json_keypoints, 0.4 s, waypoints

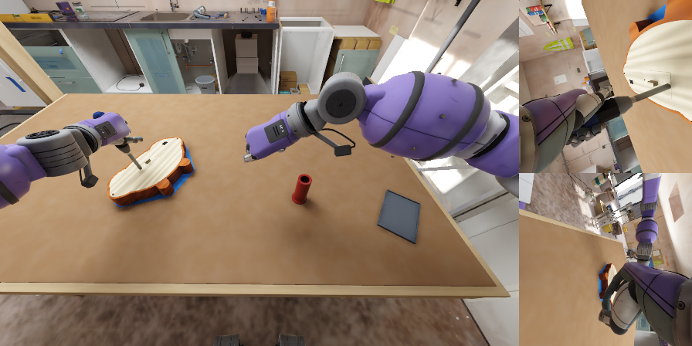R 497 3 938, 49 23 -84, -42 91 0, 0, tips 17 39 107, 19 51 108, 7 45 63, -10 44 56. L 607 439 934, 59 71 -37, -76 65 4, 0, tips 64 -97 79, 21 -30 74, 5 -28 61, -11 -27 53. Base. Head 0 50. Camera 180 0 1249, 64 0 -76, 0 -100 0
{"right": {"points": [437.4, -24.3, 1038.2, 501.0, -5.8, 937.6, 492.6, 12.4, 937.7], "thumb": [17.3, 39.4, 106.5], "index": [19.2, 51.4, 108.3], "middle": [6.7, 44.9, 62.7], "ring": [-10.0, 43.6, 55.5]}, "left": {"points": [535.5, 353.4, 979.5, 599.2, 445.3, 934.8, 614.4, 432.2, 934.1], "thumb": [63.7, -97.0, 78.8], "index": [20.6, -29.5, 74.1], "middle": [5.1, -27.5, 61.3], "ring": [-11.1, -26.7, 53.3]}, "base": [0.0, 0.0, 0.000], "head": [0.000, 0.871]}

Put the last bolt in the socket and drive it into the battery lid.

{"right": {"points": [431.4, -2.7, 1034.7, 494.7, 23.9, 935.8, 483.0, 40.1, 934.7], "thumb": [19.4, 55.0, 96.5], "index": [22.1, 36.6, 97.0], "middle": [6.7, 44.9, 62.6]}, "left": {"points": [535.0, 353.0, 974.6, 598.9, 445.0, 930.3, 614.3, 431.6, 929.5], "thumb": [64.0, -96.2, 79.4], "index": [21.2, -31.3, 67.4], "middle": [5.3, -31.1, 58.3], "ring": [-11.2, -30.0, 50.5]}, "base": [0.0, -0.2, 0.000]}
